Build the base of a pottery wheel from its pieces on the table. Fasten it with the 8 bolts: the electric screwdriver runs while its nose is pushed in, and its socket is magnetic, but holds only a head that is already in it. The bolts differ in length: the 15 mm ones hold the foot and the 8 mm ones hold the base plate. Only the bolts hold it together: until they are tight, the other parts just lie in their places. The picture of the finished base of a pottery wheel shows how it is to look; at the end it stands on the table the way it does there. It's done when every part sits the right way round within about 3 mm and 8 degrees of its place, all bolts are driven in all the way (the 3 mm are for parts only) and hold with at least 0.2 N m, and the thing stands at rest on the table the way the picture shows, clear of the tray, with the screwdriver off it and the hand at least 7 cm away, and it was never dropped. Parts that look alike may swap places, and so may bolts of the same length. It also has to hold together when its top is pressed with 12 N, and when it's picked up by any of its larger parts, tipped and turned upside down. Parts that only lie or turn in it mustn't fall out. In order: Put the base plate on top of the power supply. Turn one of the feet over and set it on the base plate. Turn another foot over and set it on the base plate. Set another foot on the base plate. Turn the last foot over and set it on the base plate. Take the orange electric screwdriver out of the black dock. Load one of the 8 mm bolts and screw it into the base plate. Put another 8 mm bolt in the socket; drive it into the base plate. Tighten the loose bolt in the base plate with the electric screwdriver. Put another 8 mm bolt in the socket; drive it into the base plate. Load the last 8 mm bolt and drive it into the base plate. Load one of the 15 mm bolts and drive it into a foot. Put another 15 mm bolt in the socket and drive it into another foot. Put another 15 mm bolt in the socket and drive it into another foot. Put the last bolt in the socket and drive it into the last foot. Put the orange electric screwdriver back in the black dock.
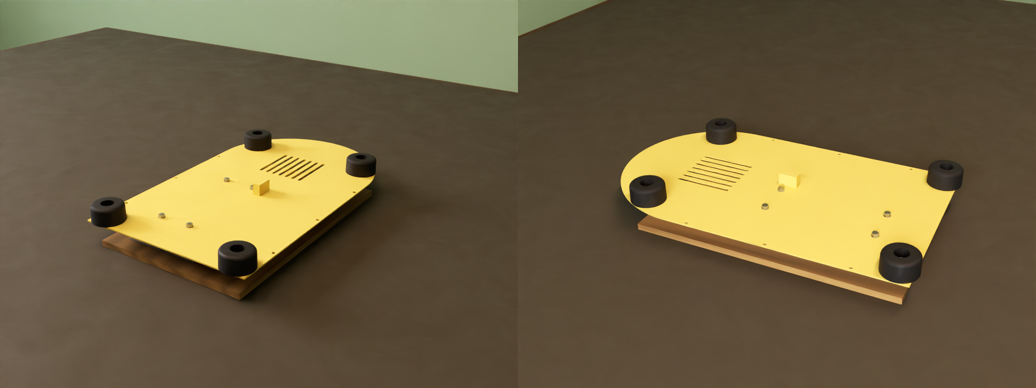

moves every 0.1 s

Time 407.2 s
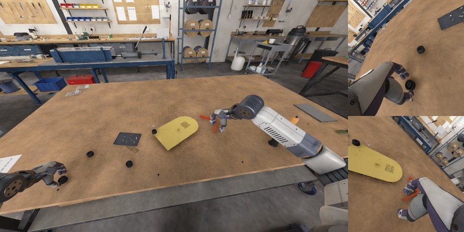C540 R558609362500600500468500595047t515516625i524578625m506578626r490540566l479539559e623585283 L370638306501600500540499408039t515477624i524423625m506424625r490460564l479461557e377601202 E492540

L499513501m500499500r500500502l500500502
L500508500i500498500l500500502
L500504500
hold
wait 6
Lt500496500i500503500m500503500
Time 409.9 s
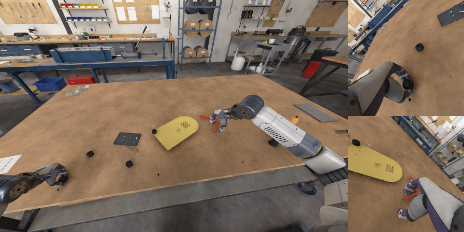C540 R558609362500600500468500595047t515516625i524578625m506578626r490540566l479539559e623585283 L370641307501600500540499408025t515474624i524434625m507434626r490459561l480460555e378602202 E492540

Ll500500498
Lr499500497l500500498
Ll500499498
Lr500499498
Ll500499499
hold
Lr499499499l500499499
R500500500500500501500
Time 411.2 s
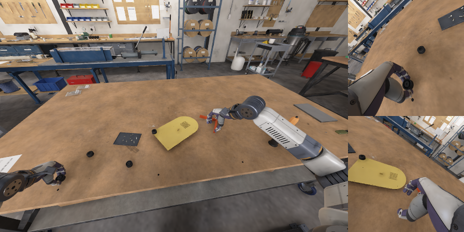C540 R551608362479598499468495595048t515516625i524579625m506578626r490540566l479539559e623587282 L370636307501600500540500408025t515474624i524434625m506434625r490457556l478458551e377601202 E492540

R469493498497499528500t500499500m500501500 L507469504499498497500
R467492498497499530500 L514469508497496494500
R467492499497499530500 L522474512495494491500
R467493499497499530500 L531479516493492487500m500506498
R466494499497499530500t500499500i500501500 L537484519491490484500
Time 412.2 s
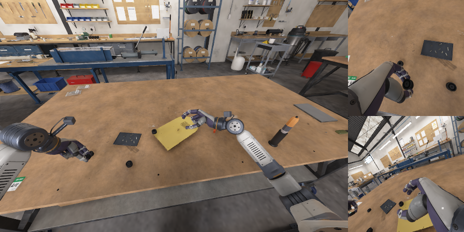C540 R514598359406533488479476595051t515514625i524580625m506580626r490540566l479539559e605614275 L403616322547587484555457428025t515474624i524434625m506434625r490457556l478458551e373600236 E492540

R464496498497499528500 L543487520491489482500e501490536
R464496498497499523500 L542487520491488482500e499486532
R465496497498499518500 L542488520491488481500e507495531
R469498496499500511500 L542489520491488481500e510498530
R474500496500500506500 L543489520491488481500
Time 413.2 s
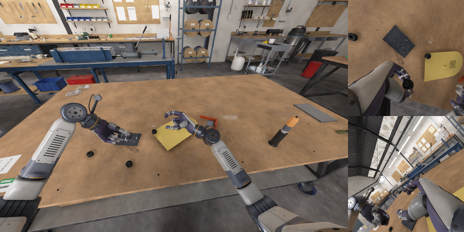C540 R492596357401500486486474595051t515513625i524580625m506580626r490540566l479539559e580629273 L448603342593537493534411469025t515474624i524434625m506434625r490457556l478458551e387603267 E492540

L544489519492488482500
L544490519491489482500
L545490519491489482500
L543491517492489484500
L541492515493490485500
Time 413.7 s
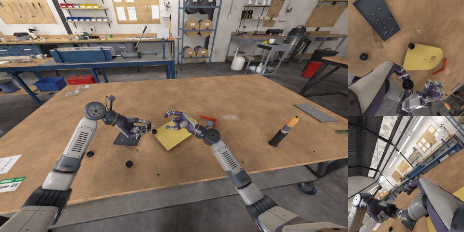C540 R492596357401500486486474595051t515513625i524580625m506580626r490540566l479539559e580629273 L470597352599509509510401487025t515474624i524434625m506434625r490457556l478458551e402609275 E492540

L534493512495493489500
L528495509497495493500
L519498505498497496500
L512500502
L505500501
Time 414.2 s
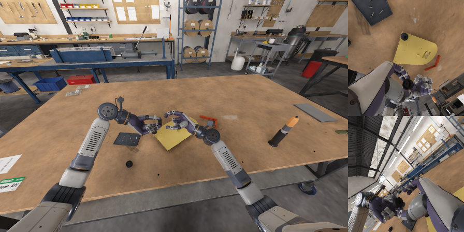C540 R492596357401500486486474595051t515513625i524580625m506580626r490540566l479539559e580629273 L481595355599500514501400492025t515474624i524434625m506434625r490457556l478458551e410612278 E492540

hold
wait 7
R498500500
R495499499t500502500i500499500m500499500
R490499498
R486499497m500498500
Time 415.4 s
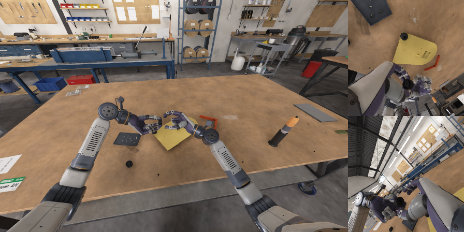C540 R490595357401500486486474595050t515514625i524579625m506580626r490540566l479539559e579629273 L481595355599500514501400492025t515474624i524434625m506434625r490457556l478458551e410612279 E492540

R485500497
R487500497
R491500498
R495500499
R497500500
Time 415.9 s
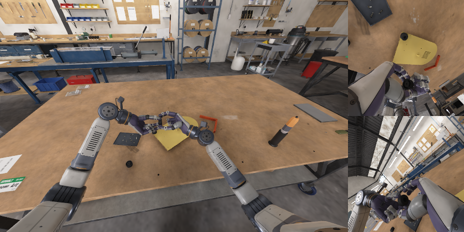C540 R485595356401500486486474595048t515515625i524579625m506578626r490540566l479539559e577629274 L481595355599500514501400492025t515474624i524434625m506434625r490457556l478458551e410612279 E492540

R499500500t500502500i500497500m500497500
Rt500505500i500495500m500494500
Ri500495500
Rt500505500i500495500m500494500
Rt500505500i500495500m500494500
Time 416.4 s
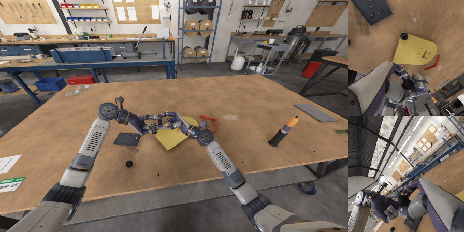C540 R485595356401500486486474595038t515520625i524573625m506572626r490540566l479539559e577629274 L481595355599500514501400492025t515474624i524434625m506434625r490457556l478458551e410612279 E492540

Rt500505500i500495500m500494500 Li498508498
Rt499505500i500495500m500494500
Rt499505500i500495500m500494500
Rt500505500i500494500m500499499
Rt500505498i499498499m500497498
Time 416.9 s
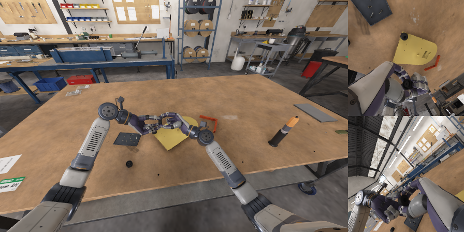C540 R485595356401500486486474595027t515525625i524567626m506566626r490540566l479539559e577629274 L481595355599500514501400492025t515474624i523434625m506434625r490457556l478458551e410612279 E492540

Rt501510497i499496498m500494497r500500498l500501498
Rt501515496i499494498m500491497r500500497l501500497
Ri499493498l501501497
Rr500500497l501501497
Rr500500497
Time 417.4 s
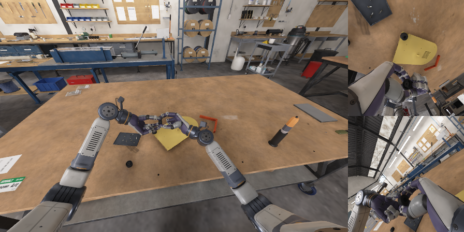C540 R485595356401500486486474595025t515526624i524567625m506566625r490540563l479540556e577629274 L481595355599500514501400492025t515474624i523434625m506434625r490457556l478458551e410612279 E492540

Rl500500498
Rr500500497l500500498
Rl500500498 Lt501492498i500505499m500503499
Rr500501497l500501498 Lt500499500i500501500m500501500
Rl500501498 Lt500502500i500498500m500498500
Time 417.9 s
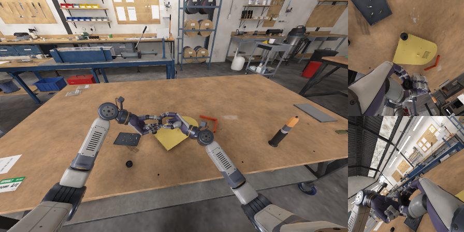C540 R485595356401500486486474595025t515526624i524567625m506566625r490541558l479540552e577629274 L481595355599500514501400492027t515475625i523433626m506434625r490457556l478458551e410612279 E492540

Rr500501498 Lt500504500i499496500m500496500
Rl500501499 Lt500505500i500493500m500493500r500501502l500501501
Rt502514496r499501499 Lr500502503l500501504
Lt500502500i501497500r500503505l500501503
Rr499501499 Lm500499500r500501506l501501505
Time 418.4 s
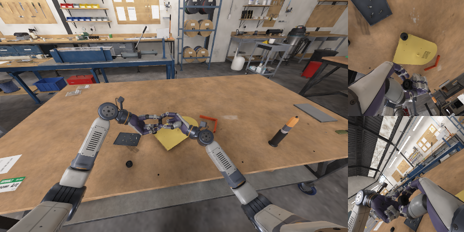C540 R485595356401500486486474595025t516526624i524567625m506565625r490542557l478542551e577629274 L481595355599500514501400492039t515480625i523426626m506426625r490460560l478460554e410612279 E492540

Rr500501499 L499500500t500504500i500496500m500496500r500500504l500500503
R501500500t501514497 L498500500r500499504l500500503
R504500500 L493500499t500504500i500496500m500496500r500500502l500500502
R509500501 L487500498r500500502
R515500503500500498500m500493498 L482500498r500501501
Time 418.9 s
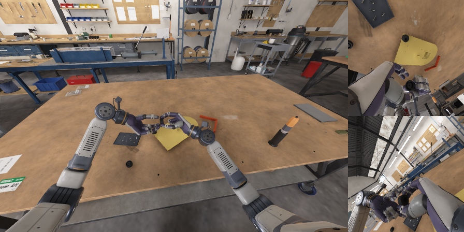C540 R487595356401500486486474595025t516526624i524567625m506565625r490543556l478542551e578629274 L478595355599500515501400492047t515484625i523422626m506422625r490459565l478460558e409612278 E492540

R521502506501500495500 L480501497r500501501l500500501
R526504510502500490500 L481501497
R529506513503499484500t500514496 L485500497l501501501
R529508516504499478500 L491500499
R528511518505499474500
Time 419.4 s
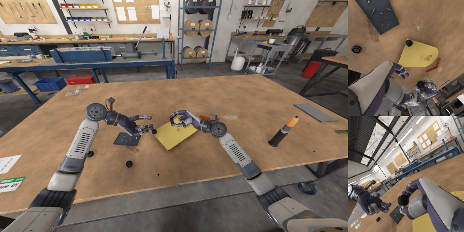C540 R499599361403522486480474594025t515526624i524567625m507565626r490543556l478542551e590622279 L471595354599500514501400492047t515484625i523422626m506422625r490460566l479461559e405611275 E492540

R526513519505499472500 L499500500
R526513519505499471500
R526513520506499471500m499492497
R526514520506499471500t501514497
R525514518505499471500
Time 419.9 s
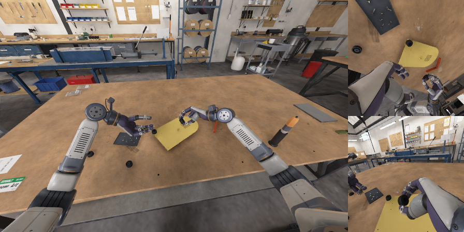C540 R513607371425565488466478592025t515526624i524567625m506565626r490543556l478542551e601607290 L470595354599500514501400492048t515485625i523422626m506422625r490460566l479461559e405611275 E492540

R525515518505499471500
R525515518506499471500m500493497
R524515518506498471500
R523515518506499471500
R522516518505499472500
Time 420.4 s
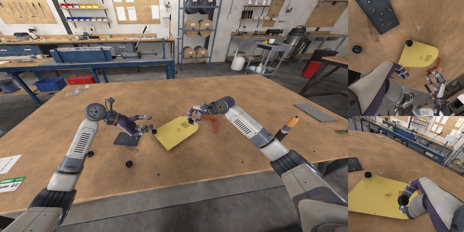C540 R528616381471596496456490589025t515526624i524567625m506565625r490543556l478542551e603596299 L470595354599500514501400492048t515485625i523422626m506422625r490460566l479461559e405611275 E492540

R520516516505499474500
R517515513504499478500
R513514509503499484500
R507511506502500491500
R503508503501500495500
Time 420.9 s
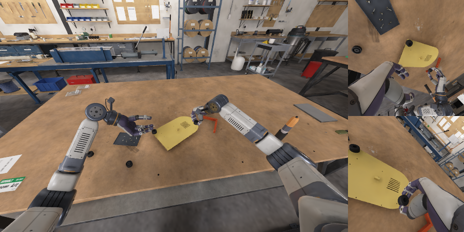C540 R536623386499600500453499588025t515526624i524567625m506565625r490543556l478542551e600592303 L470595354599500514501400492048t515485625i523422626m506422625r490460566l479461559e405611275 E492540

hold
hold
R500500500
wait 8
R500503500
R500507500
R500513500
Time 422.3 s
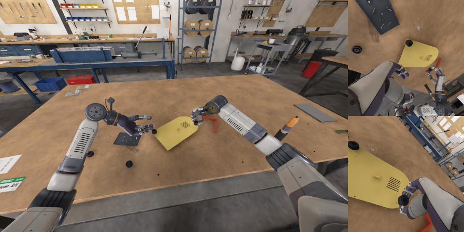C540 R536625387500600501453500588025t515526624i524567625m506565625r490543556l478542551e600593303 L470595354599500514501400492048t515485625i523422626m506422625r490460566l479461559e405611275 E492540

R500519500
R500521500
R501518500
R501513500
R500507500
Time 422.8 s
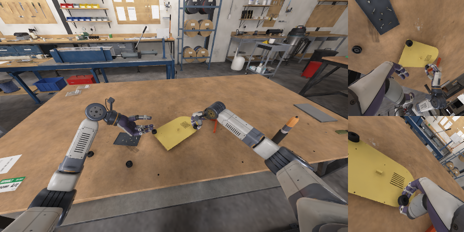C540 R536634387500600501453500588025t515526624i524567625m506565625r490543556l478542551e599596301 L470595354599500514501400492048t515485625i523422626m506422625r490460566l479461559e405611275 E492540

R500503500
hold
hold
hold
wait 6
L497501500501501502500
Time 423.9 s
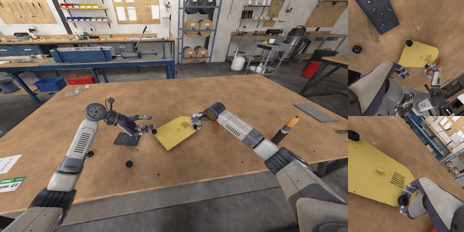C540 R536634387500600501453500588025t515526624i524567625m506565625r490543556l478542551e599596301 L470595354599500514501400492048t515485625i523422626m506422625r490460566l479461559e405611275 E492540

Rm500494498 L492502499502502504500
Rt501513497i499494499 L483504498504505508500
Rt501512497i499495499m500495498 L474507497505508512500
Rt500506498i500497499m500497499 L466509496507510517500t500501500i500499500m500499500
Rt499500500i500500499m500499500 L460510495509512521500
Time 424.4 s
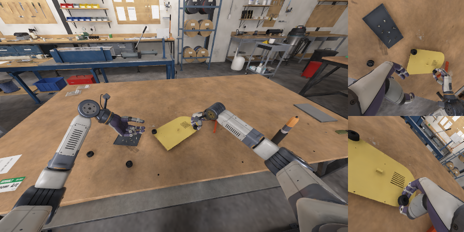C540 R536634387500600501453500588026t515525624i524567625m506566626r490543556l478542551e599596301 L459599352598519503519404482048t515485625i524422626m506421626r490460566l479461559e398607275 E492540

R500499500t500498500i500502500m500502500 L455511494510513523500
R500497500t500496500i500504500m500504500 L453512493511514524500i500499500
R500492500t500491500i500511501m500512500r500499502l500499501 L454512493511514524500t500501500m500499500
R500486500t500491500m500512499r500497503l501497503 L455512492510514524500
R500481500t500494500i500506500m500508499r500498506l500498505 L455512493510514523500t500502500i500499500
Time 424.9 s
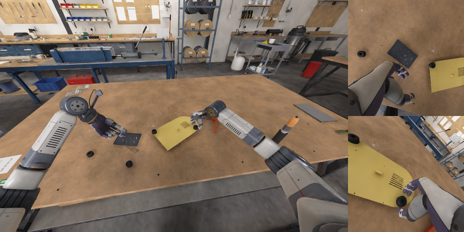C540 R536631387500600501453500588046t515516624i524578626m506577625r490540558l479540553e599596302 L435606348581557488548423457050t515486625i524421626m506420626r490460566l479461559e386597271 E492540

R500478500r500499504 L454513493510514524500m500499500
R500479500r500500503l500500502 L455513492511514524500i500499500
R500483500r500500502l500500502 L456512492511513524500
R500490500r500500502e502493503 L457513492510513523500i500499500m500499500
R500496500r500500502 L457513492510513523500
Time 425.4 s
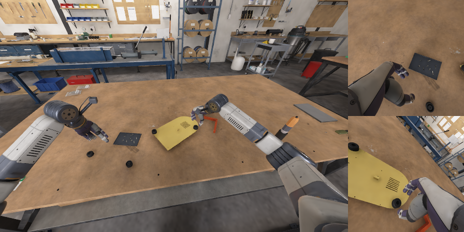C540 R536623387500600501453500588048t515515624i524578625m506578625r490540563l478539557e600592304 L411614344549586486559455433053t514487625i524419626m506419625r490460566l479461559e376591262 E492540

Rr500500502l501500502 L456514492510514524500t501501500i500499500
Rr500500502 L456514492511514524500
Rr500500502 L459516492510513522500i500499500m500499500
Rl500500501 L462518492509512520500t500501500
L469519493508510517500e488488471
